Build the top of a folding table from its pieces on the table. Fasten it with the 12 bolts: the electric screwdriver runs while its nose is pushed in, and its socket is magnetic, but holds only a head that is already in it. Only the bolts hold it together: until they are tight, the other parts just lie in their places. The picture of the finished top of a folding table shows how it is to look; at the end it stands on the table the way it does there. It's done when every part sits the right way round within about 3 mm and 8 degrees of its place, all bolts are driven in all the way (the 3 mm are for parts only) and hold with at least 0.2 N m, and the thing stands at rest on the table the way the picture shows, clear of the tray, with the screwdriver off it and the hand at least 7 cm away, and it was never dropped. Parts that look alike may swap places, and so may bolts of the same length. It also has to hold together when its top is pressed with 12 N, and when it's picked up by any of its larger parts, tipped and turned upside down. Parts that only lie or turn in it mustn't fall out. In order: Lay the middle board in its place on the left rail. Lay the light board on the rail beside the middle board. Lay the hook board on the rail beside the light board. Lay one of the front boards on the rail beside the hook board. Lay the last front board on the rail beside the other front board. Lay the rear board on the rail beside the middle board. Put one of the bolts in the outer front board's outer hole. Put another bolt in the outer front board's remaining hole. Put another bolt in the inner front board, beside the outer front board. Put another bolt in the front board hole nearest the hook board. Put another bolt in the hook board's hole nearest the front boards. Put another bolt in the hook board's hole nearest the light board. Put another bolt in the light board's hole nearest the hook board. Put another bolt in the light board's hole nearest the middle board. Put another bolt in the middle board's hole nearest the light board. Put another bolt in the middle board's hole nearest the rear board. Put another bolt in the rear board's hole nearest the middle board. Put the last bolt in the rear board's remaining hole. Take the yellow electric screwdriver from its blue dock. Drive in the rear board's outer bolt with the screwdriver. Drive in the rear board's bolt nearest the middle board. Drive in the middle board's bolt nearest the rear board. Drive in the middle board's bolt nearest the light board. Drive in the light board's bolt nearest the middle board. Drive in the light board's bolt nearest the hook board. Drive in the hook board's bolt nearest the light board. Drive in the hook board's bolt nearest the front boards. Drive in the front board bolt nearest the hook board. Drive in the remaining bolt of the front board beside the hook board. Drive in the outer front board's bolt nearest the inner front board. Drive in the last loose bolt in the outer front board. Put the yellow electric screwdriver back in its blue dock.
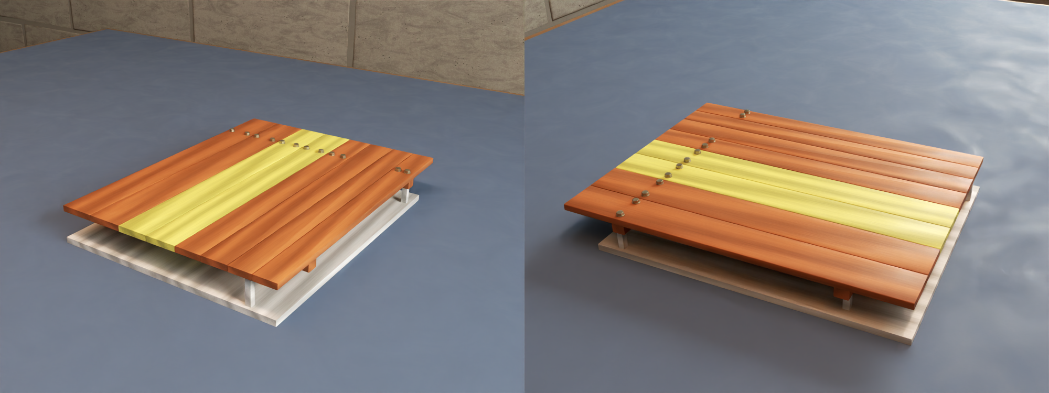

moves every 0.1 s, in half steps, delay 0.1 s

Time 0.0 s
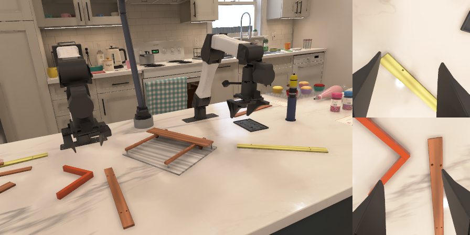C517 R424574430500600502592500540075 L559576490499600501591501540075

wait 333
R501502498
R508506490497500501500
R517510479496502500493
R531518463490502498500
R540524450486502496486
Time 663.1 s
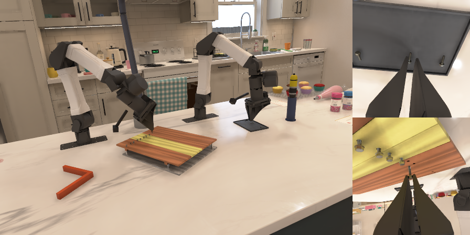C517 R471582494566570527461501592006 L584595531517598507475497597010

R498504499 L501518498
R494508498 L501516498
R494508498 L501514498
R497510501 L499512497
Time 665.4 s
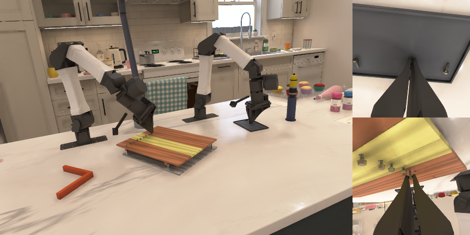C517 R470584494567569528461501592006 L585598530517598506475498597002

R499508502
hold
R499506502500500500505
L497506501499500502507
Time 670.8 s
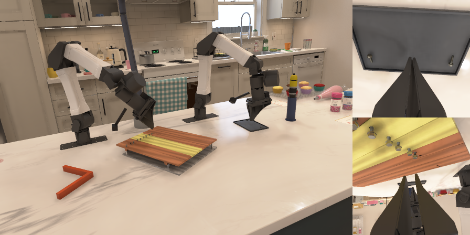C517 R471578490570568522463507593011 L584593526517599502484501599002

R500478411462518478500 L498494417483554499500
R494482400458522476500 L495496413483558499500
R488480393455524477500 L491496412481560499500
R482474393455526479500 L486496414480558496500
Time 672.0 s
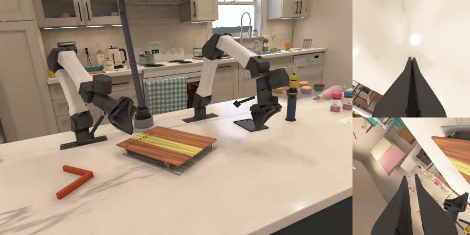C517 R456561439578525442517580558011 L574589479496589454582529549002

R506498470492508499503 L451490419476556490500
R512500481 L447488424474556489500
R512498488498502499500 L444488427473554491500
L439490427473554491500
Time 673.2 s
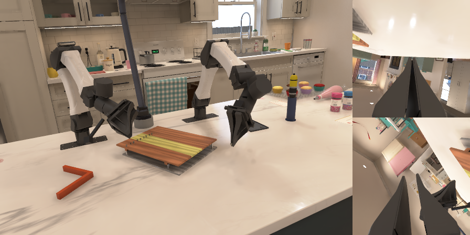C517 R457561432575521437521583552014 L536584437447561441576503436002

L404482454464550494500
L402482455464548494500
L400484459463546495500
L397480466460548496500
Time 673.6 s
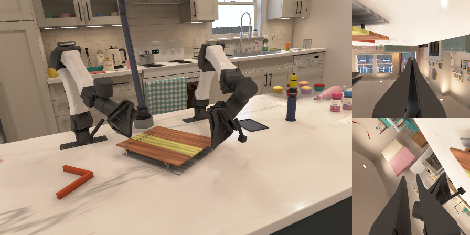C517 R457561432575521437521583552014 L518580428431550447551482416002

L394476473460548498500
L391476476459546500500
L388480477459544500500
L387480485458544502500
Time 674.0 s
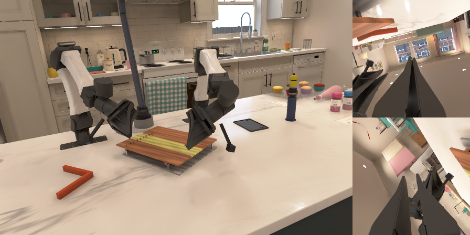C517 R457561432575521437521583552014 L497575422417538460523457413002

L387478496457544504500
L389476506457542504500
L394476510458540506500
L410478514463536506500
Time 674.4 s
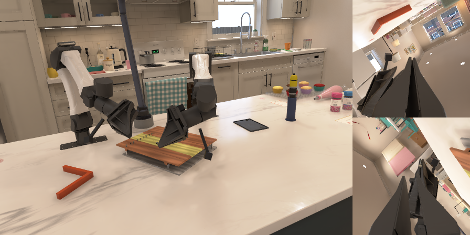C517 R457561432575520437521583552014 L475571421407527476500433425002

L427482515469530507500
L446488514478522506500
L465496511486514503500
L480500507493508501500
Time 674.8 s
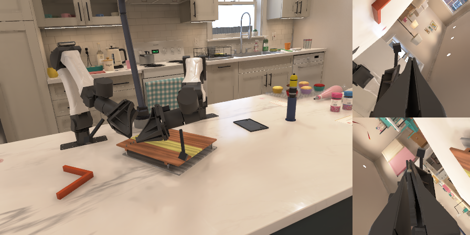C517 R457561432575520437521583552014 L461566424402519491489419443002

hold
hold
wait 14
R505496498
R508498497500498500500
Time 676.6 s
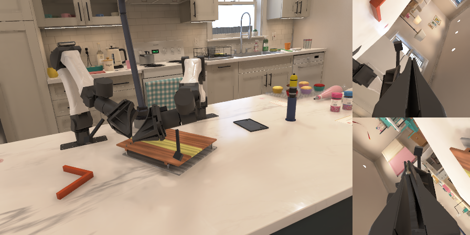C517 R458561432574520436521583552014 L458566424402518493488417446002

R512498496
R516496498498496499500
R514498493
R513498490
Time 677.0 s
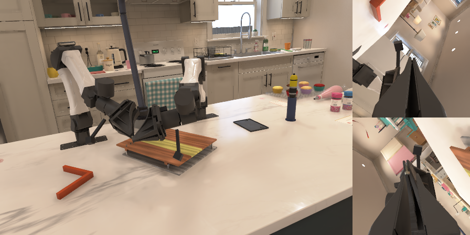C517 R460561432576520438520583552014 L458566424402518493488417446002

R512496492
hold
R507496499
R505496498
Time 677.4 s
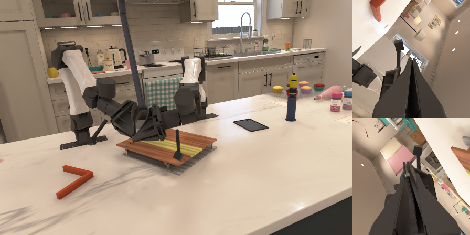C517 R461561431576520438520583552014 L459566424402519493488417446002

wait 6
R501496498
R496494498499500497500
R495494502499502497500
R491494501
R490496498
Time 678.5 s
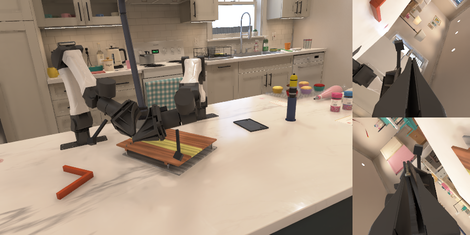C517 R461561431576520438521583552014 L459566424402519493488417446002

hold
R498500499
R502502496
R504502495
R504502495
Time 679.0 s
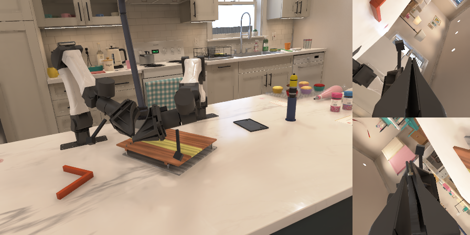C517 R460560430575519437522583551014 L459566424402519493488417446002

R502500494
hold
hold
hold
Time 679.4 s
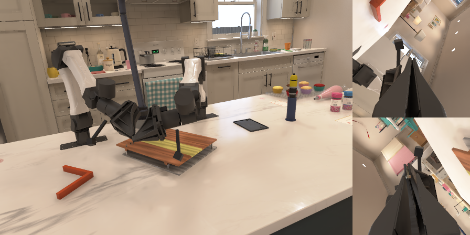C517 R460561430575520437521583552014 L459566424402519493488417446002

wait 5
R500496500500498500500
R498496504
R496492505
R495492502498500499500
hold
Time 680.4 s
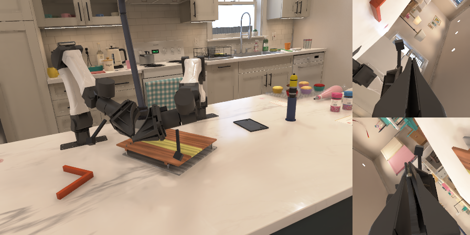C517 R460560430575520437521583552014 L459566424402519493488417446002

R500500500
R502500496
R504500495
R504500495
R504498495
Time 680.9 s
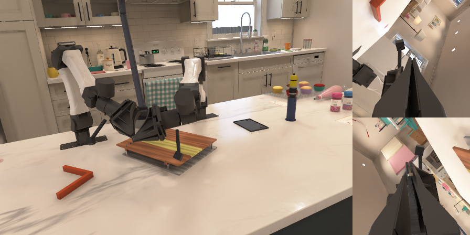C517 R460560430575520437521583552014 L459566424402519493488417446002

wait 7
R501494498
R497494501
R496494505
R497492507
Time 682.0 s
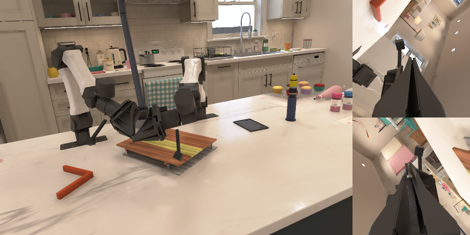C517 R460560430575520437521583552014 L458566424402519493488417446002

R498496504
R503502499
R506504496
R506504496500500500500
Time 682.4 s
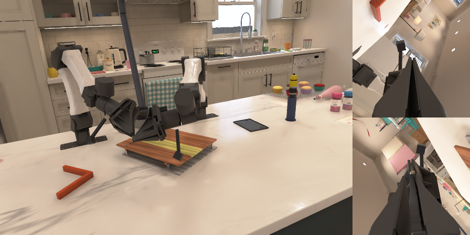C517 R460559430576519437521583551014 L458566424402519493488417446002

R506500496
hold
hold
hold
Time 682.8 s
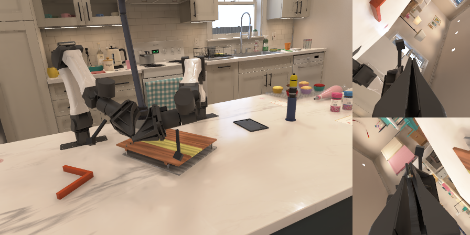C517 R461561430576520438521583552014 L458566424402519493488417446002

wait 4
R504496502
R503498503500500500497
hold
R500500500500500500497
hold
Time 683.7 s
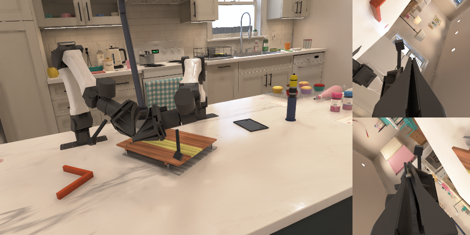C517 R461560430576520438521583551007 L459566424402519493488417445002

R501500503500498500497
hold
hold
R503502503500498500507
hold
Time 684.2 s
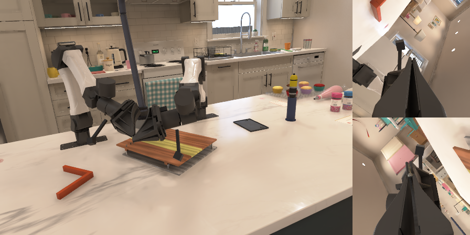C517 R461560430576520438521583551006 L459566424402519493488417445002

hold
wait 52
L497504501497502501515
L497504501497502501507
L492504503500502500500
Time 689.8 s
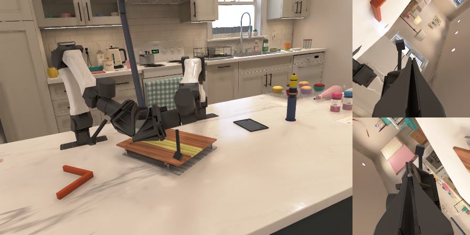C517 R461560430576520438521583551006 L459566424402518493488417446011

hold
L503502499
L514492497
R499500502 L521488496500500500500
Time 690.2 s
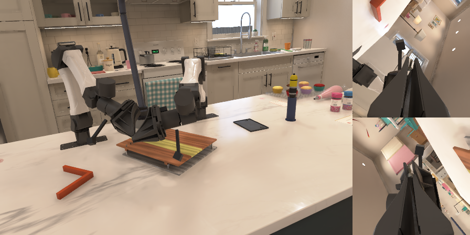C517 R461560430576520438521583551006 L459566424402519493488417446008

R495498507 L539494495504496500500
R494498515502498501500 L557506493512488496500
R498500525506494500500 L575516492523480492500
R506506533513490501500 L586518492532472492500
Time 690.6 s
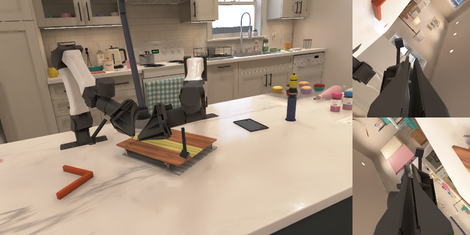C517 R460560431576520438520583552006 L466566423402520491489419442008

R522516546518484503500 L591518495538466492500
R536526560527478507500 L592518497542462494500
R546536571535474510500 L596518499544458494500
R548538583540472512500 L601520503545456495500
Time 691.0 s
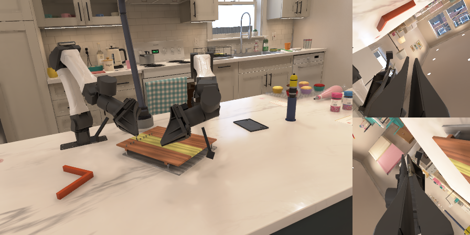C517 R464564440581529449513576564006 L483571422407530476500437423008

R547538591541472515500 L600522509546456498500
R538536596541472515500 L598522515544456499500
R528536600542474518500 L596522520543456501500
R515534604544476520500 L593520526542454502500
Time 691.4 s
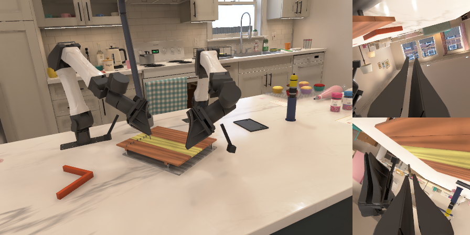C517 R473571457585547476492556583006 L503576423418542461524463410008

R508526605543476522500 L592516529540452504500
R499518606542478524500 L592514534540452504500
R493510601539480525500 L586512538540452504500
R488508592535484525500 L583512541539452505500
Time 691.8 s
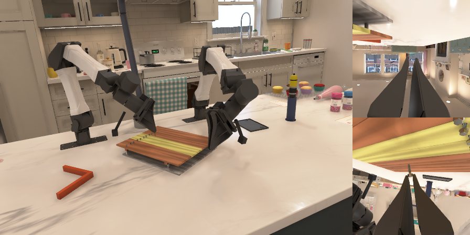C517 R475577478578562506472526592006 L521581429431553450553490416008

R486510576528488520500 L582510543536450506500
R486514559520492515500 L581508545536450506500
R490520539511494509500 L581506551536448508500
R494522524 L576506556534448508500
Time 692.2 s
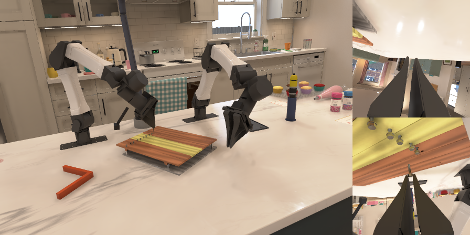C517 R473578494568569526462503592006 L538584437447565445578512439008

R496524514502500505500 L573506559532446507500
R499518508 L569504559531446509500
L563504557531446509500
R500504500500500500500 L560504558529446508500
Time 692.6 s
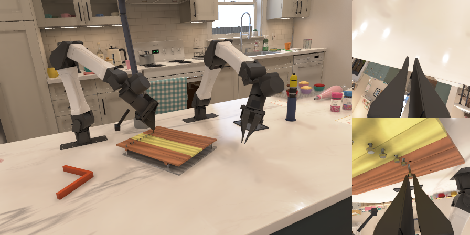C517 R472582497566570528461500592006 L553585447464575444593527475008

L558506563527444507500
L557506567527444509500
L553504565527444509500
L549500564526444506500
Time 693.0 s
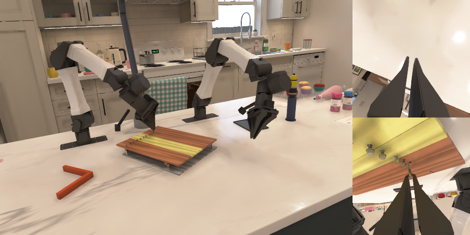C517 R472582497566570527461501592006 L564587459480584449593533517008

L546498567524442506500
L547498569524442506500
L545500569521442507500
L542502570522442505500
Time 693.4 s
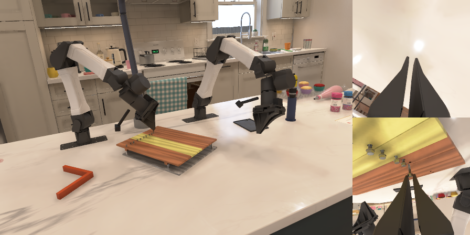C517 R472582497566570527461501592006 L574588472494591459577531556008

L537502572522440505500
L535500571520440504500
L535498571519440501500
L535496573519440501500
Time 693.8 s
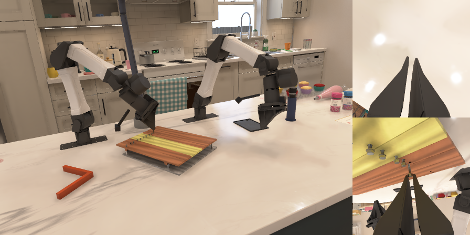C517 R472582497566570528461501592006 L582588485505596472547522586008

L530496573517442501500
L525498575518440499500
L523498575519440497500
L524500573517442496500
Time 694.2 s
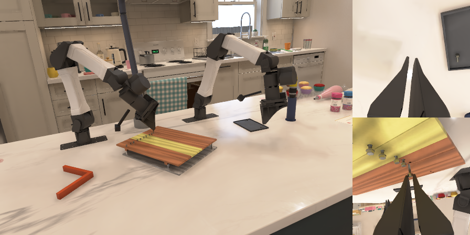C517 R472582497566570527461501592006 L589588499513598488508511599008

L525504569515448495500
L518512560512458496500
L513524542510470498500
L507532525506482500500
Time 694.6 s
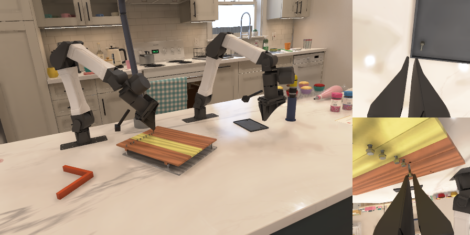C517 R472582497566570527461501592006 L594590512518598504473501596008

L504528512
L501522507
hold
hold
